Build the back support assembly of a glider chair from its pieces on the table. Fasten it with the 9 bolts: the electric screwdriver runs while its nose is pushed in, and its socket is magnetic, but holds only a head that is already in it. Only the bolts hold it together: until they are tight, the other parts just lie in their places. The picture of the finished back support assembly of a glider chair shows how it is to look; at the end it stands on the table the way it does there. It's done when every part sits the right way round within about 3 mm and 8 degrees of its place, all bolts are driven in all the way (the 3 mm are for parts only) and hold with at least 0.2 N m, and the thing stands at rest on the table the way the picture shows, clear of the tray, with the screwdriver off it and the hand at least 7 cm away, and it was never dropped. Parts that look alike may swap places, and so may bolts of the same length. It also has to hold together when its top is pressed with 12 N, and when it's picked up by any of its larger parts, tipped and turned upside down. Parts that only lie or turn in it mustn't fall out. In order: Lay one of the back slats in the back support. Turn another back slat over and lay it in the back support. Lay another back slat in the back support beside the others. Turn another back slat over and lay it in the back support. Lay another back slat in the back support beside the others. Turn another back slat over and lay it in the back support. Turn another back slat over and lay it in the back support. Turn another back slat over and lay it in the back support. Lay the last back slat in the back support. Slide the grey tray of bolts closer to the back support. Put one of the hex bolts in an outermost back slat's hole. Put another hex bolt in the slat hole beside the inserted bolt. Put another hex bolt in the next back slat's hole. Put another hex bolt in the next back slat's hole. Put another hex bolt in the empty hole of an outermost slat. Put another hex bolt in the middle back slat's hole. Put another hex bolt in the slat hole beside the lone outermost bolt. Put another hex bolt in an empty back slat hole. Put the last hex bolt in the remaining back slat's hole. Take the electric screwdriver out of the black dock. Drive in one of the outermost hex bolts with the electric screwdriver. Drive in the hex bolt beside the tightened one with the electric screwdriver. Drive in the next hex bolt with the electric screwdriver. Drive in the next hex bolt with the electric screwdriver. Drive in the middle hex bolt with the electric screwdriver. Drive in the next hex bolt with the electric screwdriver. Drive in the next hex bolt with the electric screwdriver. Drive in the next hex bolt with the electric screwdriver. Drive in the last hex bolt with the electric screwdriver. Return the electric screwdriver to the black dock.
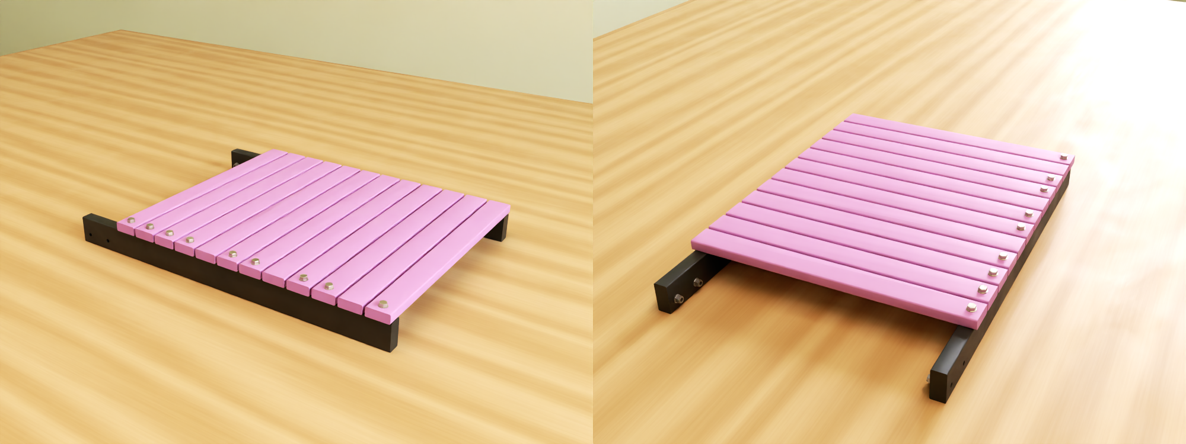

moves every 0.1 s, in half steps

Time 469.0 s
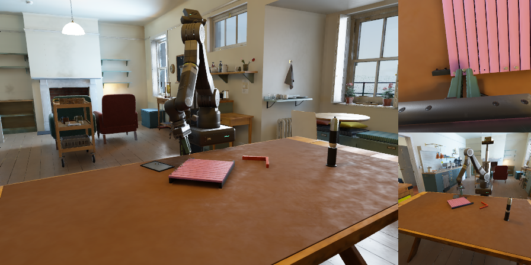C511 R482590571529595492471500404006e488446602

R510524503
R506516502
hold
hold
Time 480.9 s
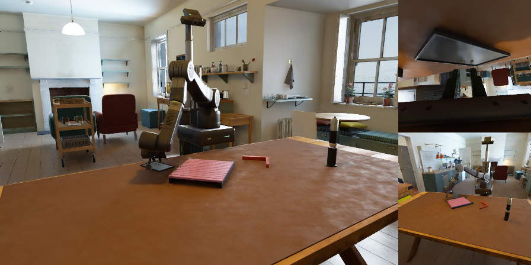C511 R443598574501558582400500501019e475492573

R501504510500502500500
R501512516500504500500
R501518518500504500504
R501518516500504500500
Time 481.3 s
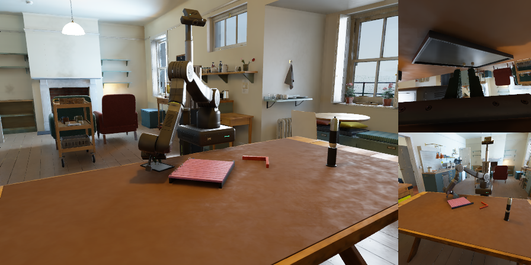C511 R443601577503558582400500503013e474493573

R501512512
R500508508
R502506506
R502506506
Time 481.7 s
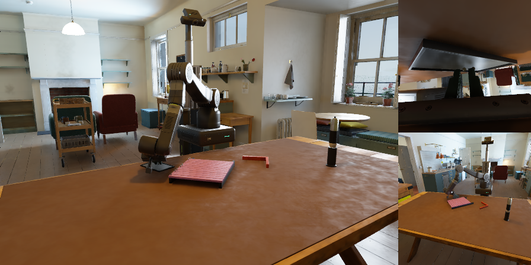C511 R443603578504558582400500504013e473494573

R502504508
R501500512
R501498512
R501498510
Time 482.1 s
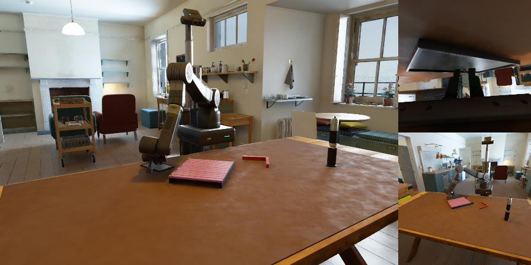C511 R443604580504558582400500504013e473494573

R500500506
R500500504
hold
R500500504500500500496
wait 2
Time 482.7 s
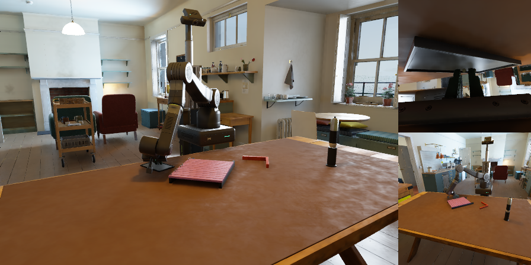C511 R443604581503557582400500504013e473494573

R502500502500500500505
hold
hold
R500500502498500500492
